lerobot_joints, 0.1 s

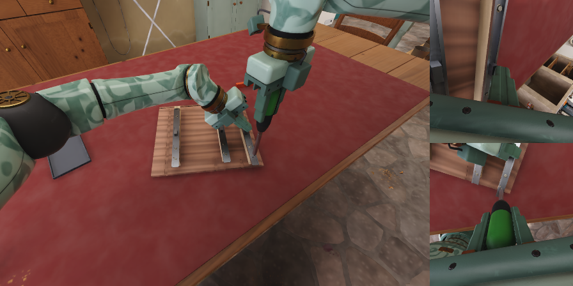R joints 127 39 -95 109 -110 113 3, 494 -154 954, 0 1 -100, 50 -87 0, 30. L joints 102 1 -99 61 -71 53 25, 587 -154 818, -6 -69 -72, -6 -72 70, 0. Torso joints 177. Base. Head -8 50. Camera 219 -10 1203, 64 -9 -77, -13 -99 0
{"right_j1.pos": 126.6, "right_j2.pos": 38.9, "right_j3.pos": -94.5, "right_j4.pos": 108.9, "right_j5.pos": -109.7, "right_j6.pos": 112.6, "right_j7.pos": 3.1, "right_grip.pos": 27, "left_j1.pos": 101.6, "left_j2.pos": 1.5, "left_j3.pos": -99.3, "left_j4.pos": 61.4, "left_j5.pos": -70.5, "left_j6.pos": 53.4, "left_j7.pos": 24.8, "left_grip.pos": 0, "t1.pos": 176.9, "forward.pos": 0.0, "left.pos": 0.0, "turn_left.pos": 0.0, "pan.pos": -7.6, "tilt.pos": 50.1}

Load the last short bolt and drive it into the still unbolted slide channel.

{"right_j1.pos": 126.3, "right_j2.pos": 38.8, "right_j3.pos": -94.5, "right_j4.pos": 109.1, "right_j5.pos": -109.8, "right_j6.pos": 112.4, "right_j7.pos": 3.4, "right_grip.pos": 18, "left_j1.pos": 101.4, "left_j2.pos": 1.2, "left_j3.pos": -99.5, "left_j4.pos": 61.1, "left_j5.pos": -70.6, "left_j6.pos": 53.5, "left_j7.pos": 24.8, "left_grip.pos": 0, "t1.pos": 176.7, "forward.pos": 0.0, "left.pos": -0.1, "turn_left.pos": 0.0, "pan.pos": -7.5, "tilt.pos": 50.1}
